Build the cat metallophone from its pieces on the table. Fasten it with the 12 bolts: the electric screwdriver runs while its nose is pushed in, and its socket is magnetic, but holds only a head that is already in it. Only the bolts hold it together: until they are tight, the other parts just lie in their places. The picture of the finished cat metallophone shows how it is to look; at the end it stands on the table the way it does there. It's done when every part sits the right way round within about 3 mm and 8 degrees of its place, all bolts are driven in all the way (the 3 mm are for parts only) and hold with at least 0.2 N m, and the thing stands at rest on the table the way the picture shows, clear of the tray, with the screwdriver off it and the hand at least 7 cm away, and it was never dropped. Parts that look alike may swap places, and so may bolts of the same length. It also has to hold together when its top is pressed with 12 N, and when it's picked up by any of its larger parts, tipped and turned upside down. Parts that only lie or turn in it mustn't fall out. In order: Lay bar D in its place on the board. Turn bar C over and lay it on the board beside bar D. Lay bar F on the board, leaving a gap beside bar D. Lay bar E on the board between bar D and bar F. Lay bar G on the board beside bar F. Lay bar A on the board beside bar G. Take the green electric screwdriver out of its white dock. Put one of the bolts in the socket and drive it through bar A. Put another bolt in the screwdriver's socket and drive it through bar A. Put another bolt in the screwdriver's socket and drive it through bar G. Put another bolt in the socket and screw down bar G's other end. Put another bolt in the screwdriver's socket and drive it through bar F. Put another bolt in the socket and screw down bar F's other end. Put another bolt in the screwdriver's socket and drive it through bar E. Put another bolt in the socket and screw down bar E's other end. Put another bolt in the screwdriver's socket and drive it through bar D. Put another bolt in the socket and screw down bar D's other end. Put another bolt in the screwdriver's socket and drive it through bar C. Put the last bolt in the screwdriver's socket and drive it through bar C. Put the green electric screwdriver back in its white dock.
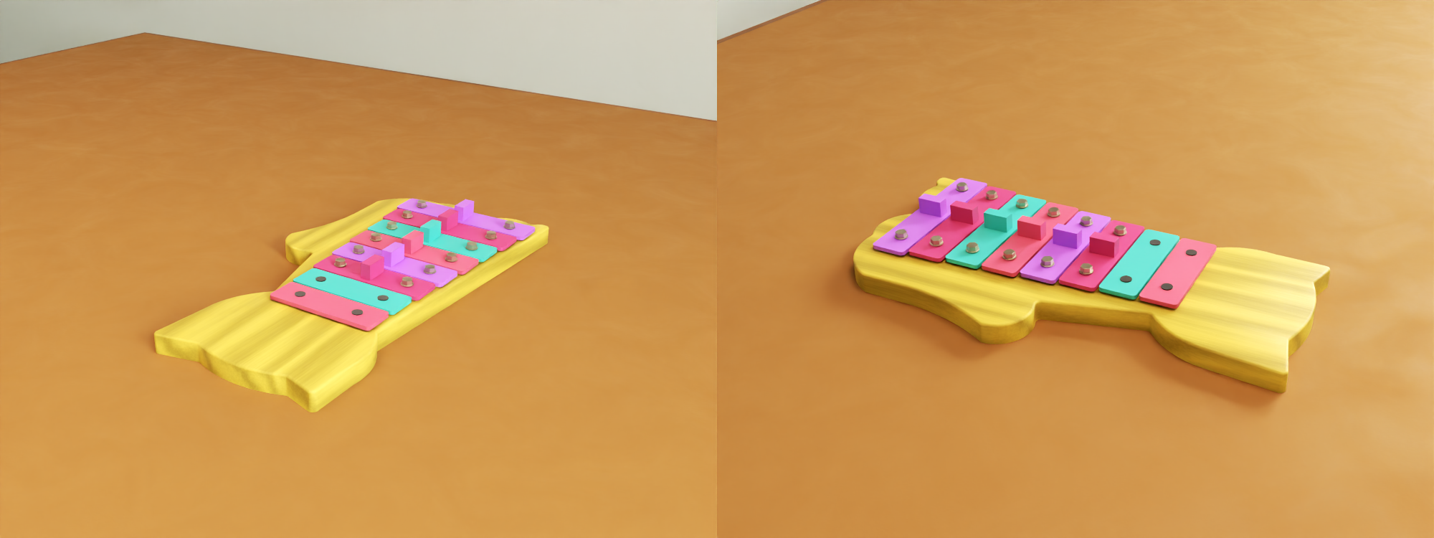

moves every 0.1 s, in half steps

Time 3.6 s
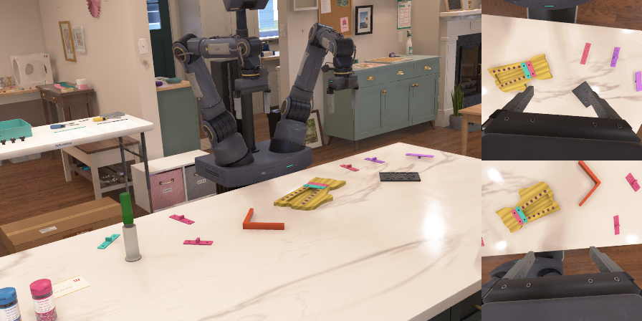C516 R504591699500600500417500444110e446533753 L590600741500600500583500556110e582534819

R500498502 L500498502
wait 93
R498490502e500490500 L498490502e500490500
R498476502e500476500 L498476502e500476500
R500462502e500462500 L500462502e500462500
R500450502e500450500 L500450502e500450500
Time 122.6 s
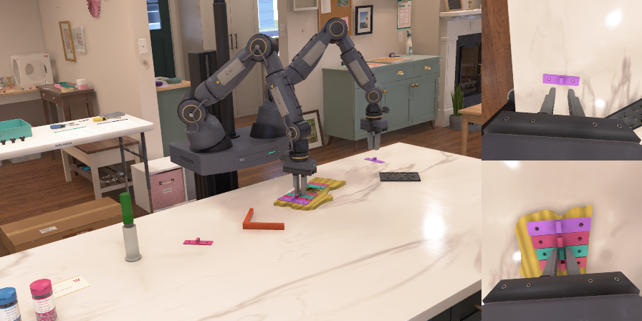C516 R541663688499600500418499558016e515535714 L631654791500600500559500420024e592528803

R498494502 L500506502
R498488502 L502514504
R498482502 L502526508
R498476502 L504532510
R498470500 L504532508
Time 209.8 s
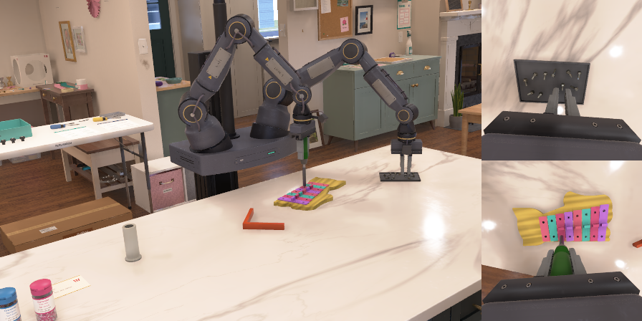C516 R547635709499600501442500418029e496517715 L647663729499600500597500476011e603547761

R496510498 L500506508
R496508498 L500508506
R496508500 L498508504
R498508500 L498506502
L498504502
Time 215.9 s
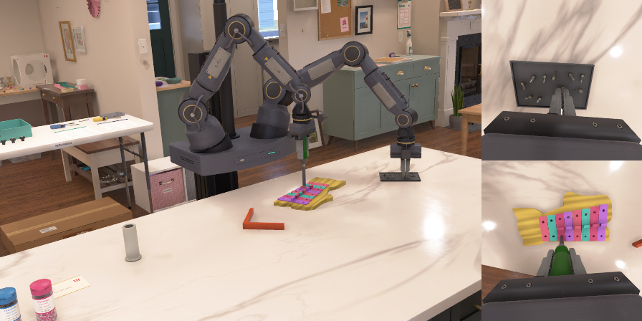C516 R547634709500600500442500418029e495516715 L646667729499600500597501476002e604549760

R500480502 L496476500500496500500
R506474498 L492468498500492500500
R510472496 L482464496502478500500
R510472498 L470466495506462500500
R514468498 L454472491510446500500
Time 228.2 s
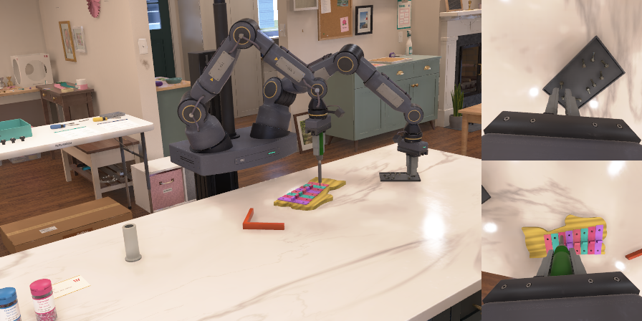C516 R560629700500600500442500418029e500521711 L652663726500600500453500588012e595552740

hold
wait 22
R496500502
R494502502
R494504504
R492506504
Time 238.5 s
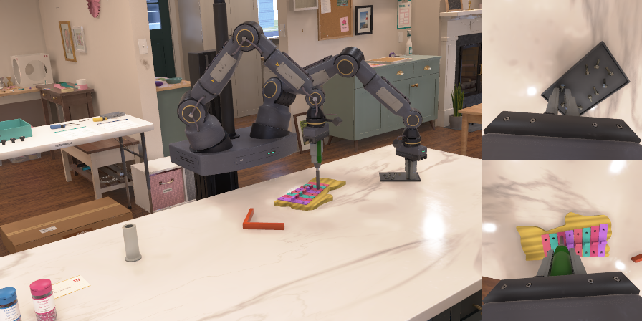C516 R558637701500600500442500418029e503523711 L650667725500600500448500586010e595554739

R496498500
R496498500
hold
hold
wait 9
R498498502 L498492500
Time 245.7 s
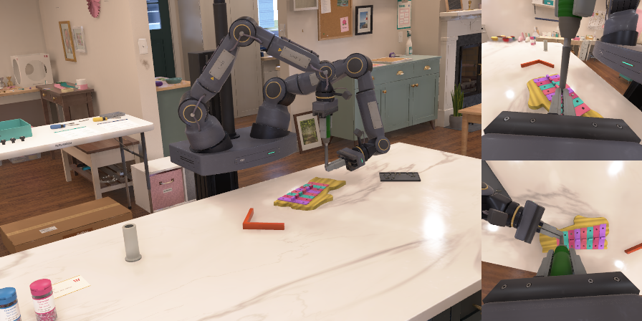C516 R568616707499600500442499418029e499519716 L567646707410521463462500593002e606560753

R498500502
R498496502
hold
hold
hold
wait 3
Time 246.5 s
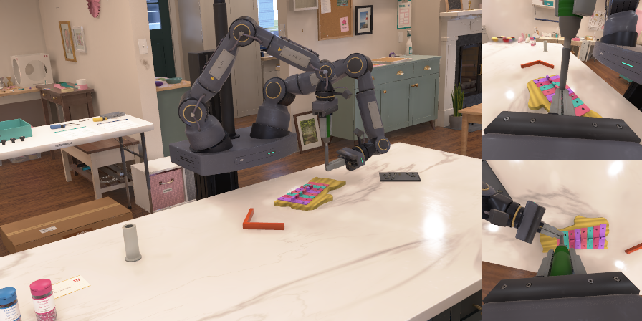C516 R568615707499600500442500418029e499519716 L567646707409521463462500593001e606560753

hold
hold
hold
hold
L498498500500500500514
L498498500500500500511
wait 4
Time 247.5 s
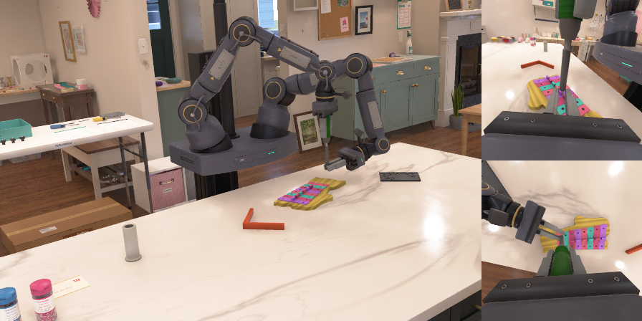C516 R568616707500600500442500418029e499519716 L567646707409520463462500593012e606560753

R496496500 L500498502
R492494498 L506498504
R488492494 L520498508502498494500
R482492488 L536498511506496486500
R475500479 L554500515513490474497
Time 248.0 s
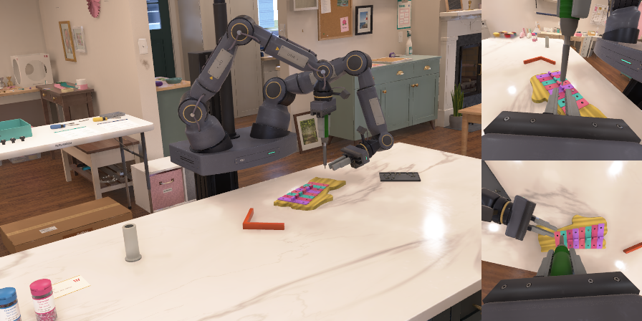C516 R565615705500600500442500418029e497518715 L574645709412528462460500592012e606558755

R469512469 L576502518519482460506
R467528461 L594502520529470451500e464416517
R467540459 L602500521537458445500
R471544465 L603502523541448447500
R479540475 L603508527545440453500
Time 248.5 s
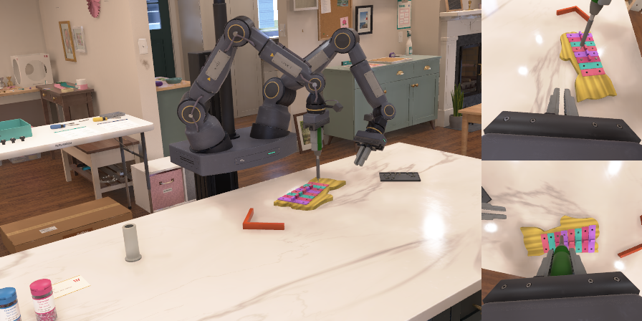C516 R557625695500600500442500418029e496519709 L601647715453575454428498570008e595536760

R488530488 L601510527547434461500
R494518496 L597510526545430471500
R496508500 L593512528545424479500
L587514528542420487500
L583516526538416493500
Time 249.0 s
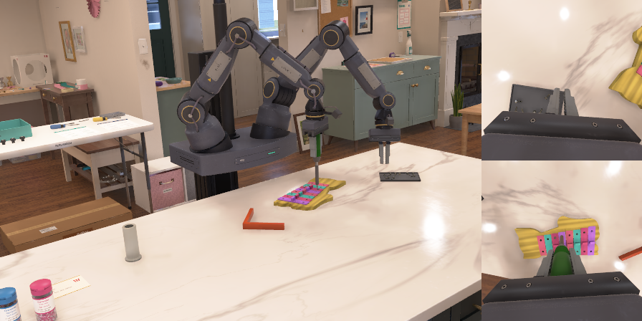C516 R557629694500600500442500418029e497520708 L627650722497597474400498505008e583529749

L579520524534416499500
L575524524528414505500
L569526522524412507500
L560526519518418506500
L550526515512428506500
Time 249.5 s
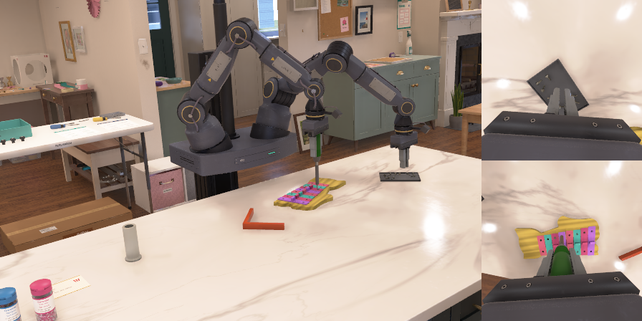C516 R557629694500600500442500418029e497520708 L646657728502600497427499432008e582548730

L538524513506442504500
L524524511504460502500
L512518506502478500500
L504514502500490500500
L500508500
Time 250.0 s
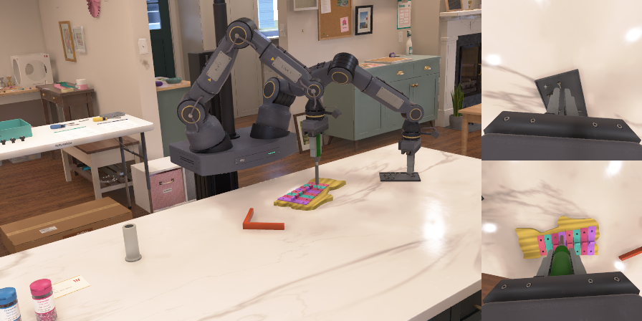C516 R557629694500600500442500418029e497520708 L651663730500600500448500415008e587558728

hold
hold
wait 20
R496500502
R494504504
R492506504
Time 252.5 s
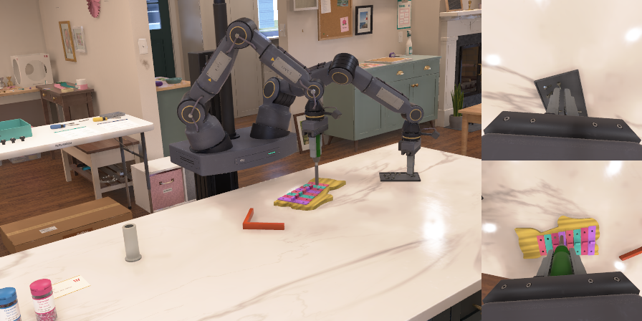C516 R556630695500600500442500418029e497520708 L651663729500600500447500415008e587559728

R492508502
R492508502
R492508502
R494508502
R496506502
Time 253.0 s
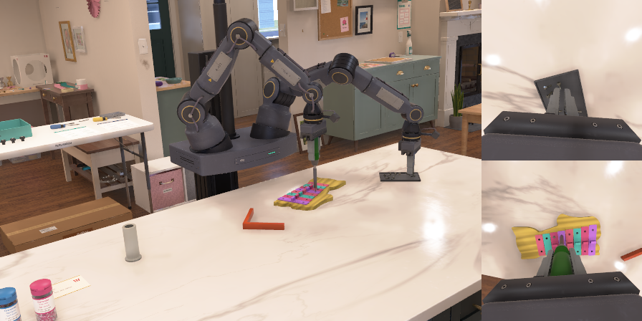C516 R555632695500600500442500418029e498521708 L651663729500600500447500415008e587559728

R498504502
R498504502
R498506500
R498506500
R496506500
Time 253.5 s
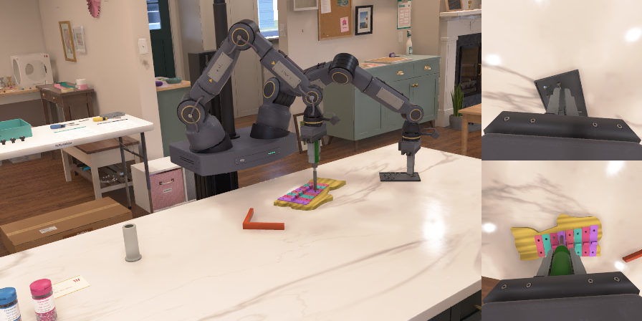C516 R555635695500600500442500418029e499522707 L651663729500600500447500415008e587559728

R496504500
R498498500
hold
hold
hold
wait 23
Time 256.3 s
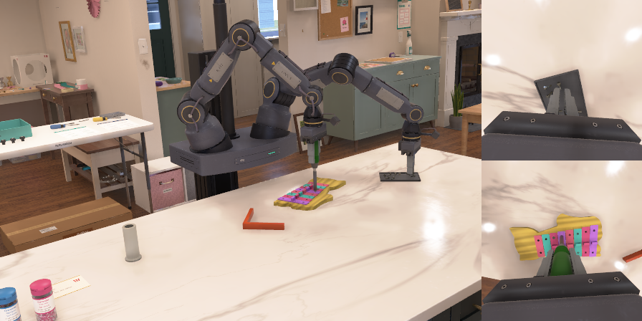C516 R555635695499600500442500418029e499522707 L651663729500600500447500415008e587559728

R498500502 L498498500500492500500
R498504500 L498500502500482500500
R498508500 L500504502500468500500
R498510500 L500508502500452500500
R498508500 L500508500500452500500
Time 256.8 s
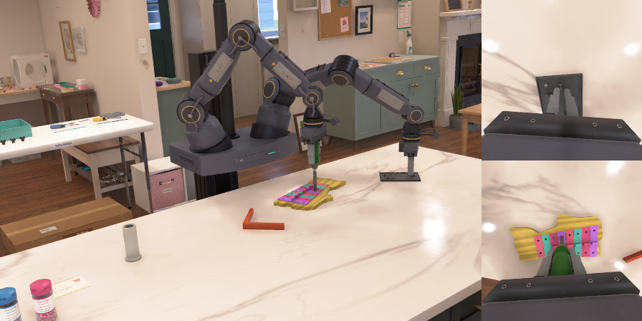C516 R555636695499600500442500418029e500522707 L652664730499600500469499405008e587561727

L498508500500464500500
R498508500 L498508500500480500500
L498508500
L498506502
L498504502
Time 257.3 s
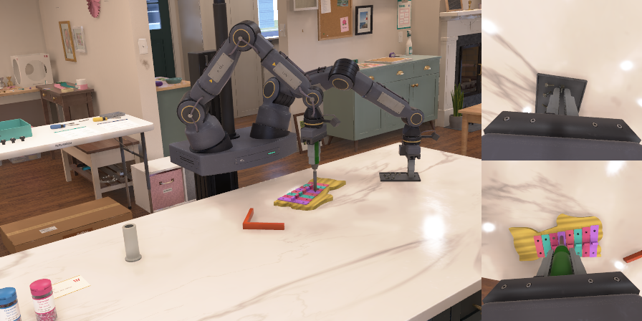C516 R555636695499600500442500418029e500523707 L652667730499600500486499401008e587563726

hold
hold
hold
hold
hold
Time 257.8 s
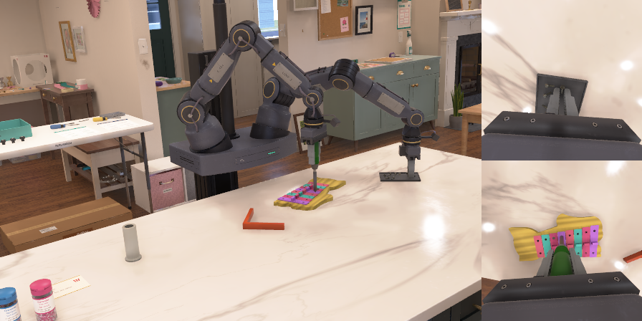C516 R555636695499600500442500418029e500523707 L652667730499600500486499401008e588564726

hold
L498498500500500498492
R496508500
hold
R496508500
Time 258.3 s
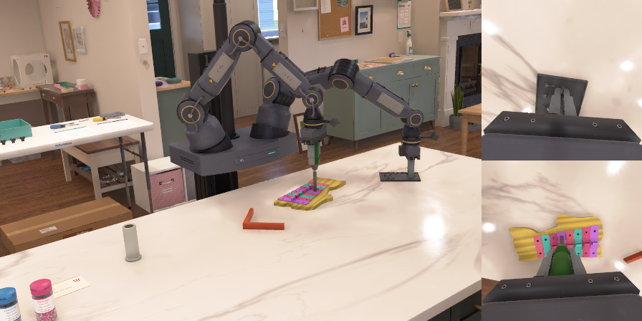C516 R555636695499600500442500418029e500523707 L652667730500600500486500401003e587563726

R498508500
R496508500
R496508500
hold
R496508500
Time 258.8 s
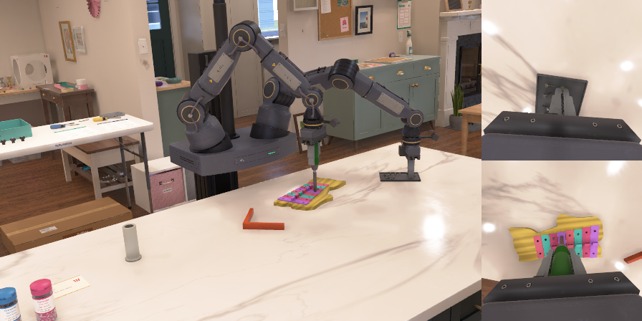C516 R555637695500600500442500418029e500523707 L652667730500600500486500401002e587564726

hold
R496508500
hold
hold
hold
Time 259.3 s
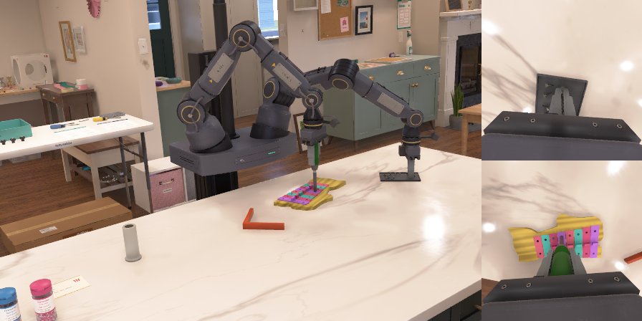C516 R555637695500600500442500418029e500523707 L652667730500600500486500401002e587564726

hold
hold
hold
hold
hold
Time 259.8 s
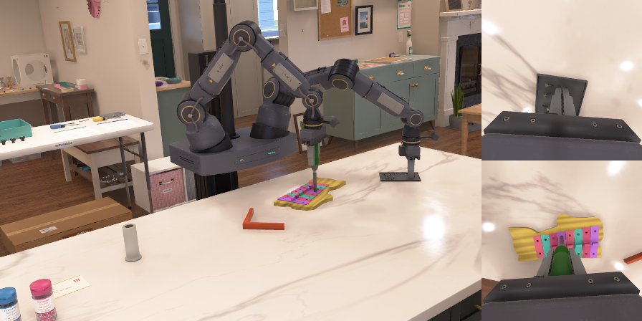C516 R555637695500600500443500418029e500523707 L652667730500600500486500401002e587563726

hold
hold
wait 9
R496502500 L498494500
R496494498 L498488500
R496486500 L496478500500502500500
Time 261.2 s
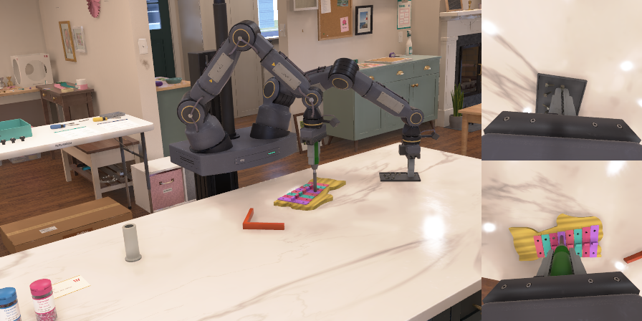C516 R555636695500600501442500418029e500522707 L652666730500600500486500401002e587563726

R496480500 L492470500500508500500
R496472502 L484466498500520498500
R498476504 L472468495498536496500
R502480504 L462472489496554494500
R504476506 L450482485494570492500
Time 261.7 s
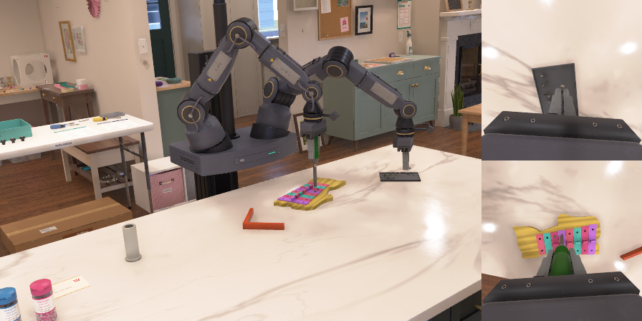C516 R555630696500600500442500418029e497520708 L645658728503600497454499411002e582552727

R504472508 L444490483492580490500e478444517
R506472510 L438492480488584488500
R508470512 L435494478482584488500
R514464514 L429494476476584489500
R518460516 L427492474472582493500
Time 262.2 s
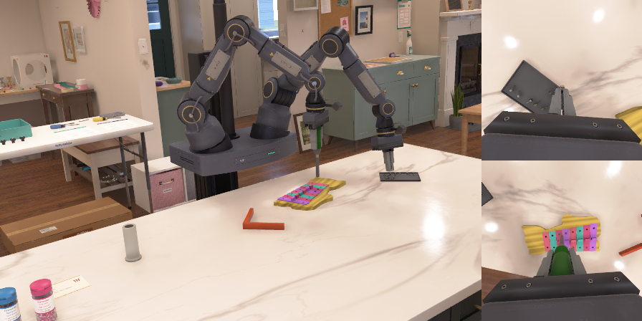C516 R558622699500600500442500418029e495518710 L628657722505597477404498471002e581535740

R518458518 L423490470466582495500
R514460518 L423488472462578499500
R516460518 L417486472458578505500
R516464516 L413484474456576513500
R514472514 L409484476455572521500
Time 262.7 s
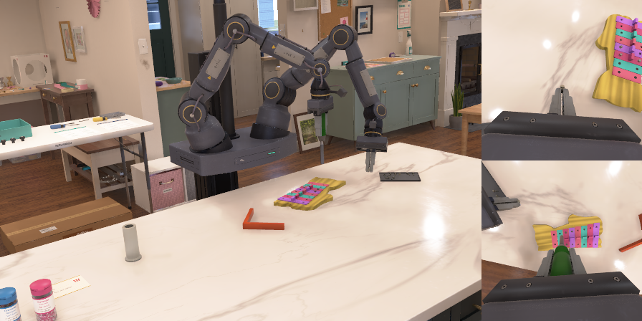C516 R563612703500600500442500418029e494517713 L606653714473581449410498544002e594533764

R512478512 L403482478453570531500
R508484512 L398482479453564539500
R508490510 L394480481455558547500e546584481
R506496508 L396476483457552555500
R502502504 L406476486463542557500
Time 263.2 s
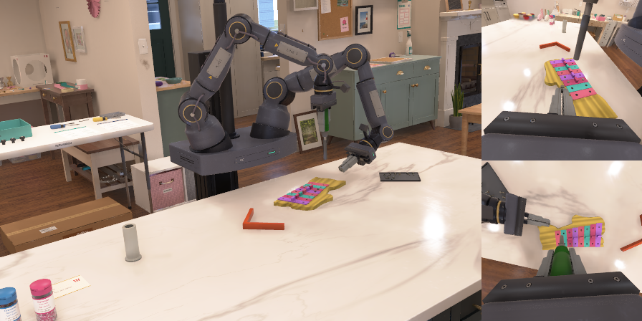C516 R566610706500600500442500418029e496517715 L579648708420535452448498585002e606552763

R500504504 L418478488469532553500
R498504504 L436482490475522543500
R498504502 L458488495483512532500
R498504500 L474494497492506520500
R498502500
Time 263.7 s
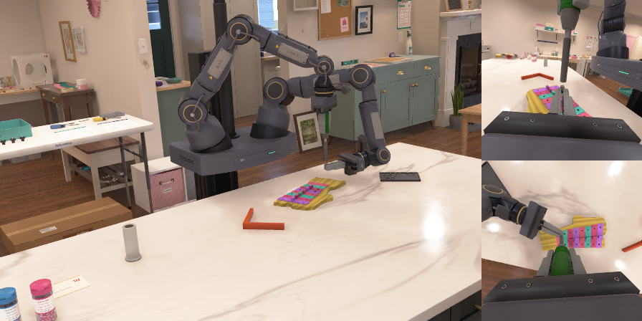C516 R567612706500600500442500418029e497517715 L566645706408500462462500592002e611572758

R498502502 L496498500
L498498500500500500500
hold
R496496500
hold
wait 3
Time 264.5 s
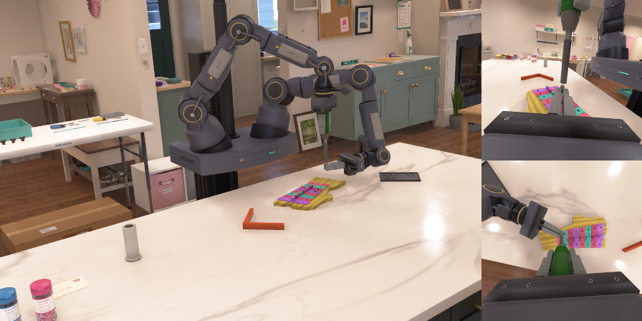C516 R567612706500600500442500418029e497518715 L566645706408500462462500592002e611573758

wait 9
R498502500
R498506500
R498506500
R498504500
R498502500
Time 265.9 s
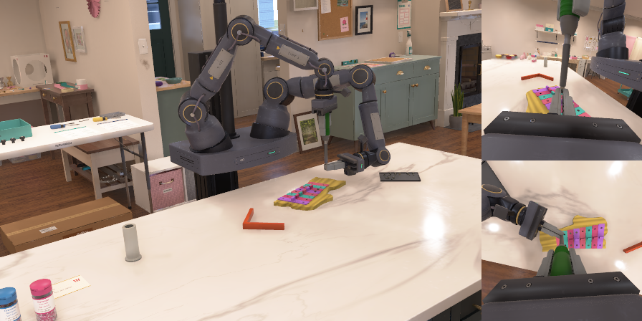C516 R567614706500600500442500418029e498518715 L566645706408500462462500592002e611573758

R498502502
R500500502
R502500502
R504500502
hold
